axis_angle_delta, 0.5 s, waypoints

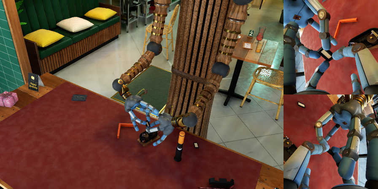R 590 -42 225, 17 83 -52, 98 -13 11, 19, tips 0 -19 178, 115 0 177, 0 20 178, -116 0 177. L 598 -18 193, 10 -84 -54, -98 1 -20, 18, tips 0 19 163, 118 0 177, 0 -18 162, -116 0 177. Base. Camera 1633 504 1267, -71 -40 -58, -51 86 4

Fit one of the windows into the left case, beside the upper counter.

right position: 0.0 -0.1 0.0; rotation: -0.02 -0.49 0.87 0.7; gripper: 0.4; thumb: 0.0 1.2 -0.7; index: 0.0 0.0 0.0; middle: -0.1 -1.8 -1.0; ring: 0.0 0.0 -0.1
left position: 0.0 0.0 0.0; rotation: 0.75 0.64 0.16 0.4; gripper: 2.7; thumb: 0.0 0.5 0.0; index: 0.0 0.0 0.0; middle: 0.0 -0.5 0.0; ring: 0.0 0.0 0.0
base: 0.0 0.1 0.0
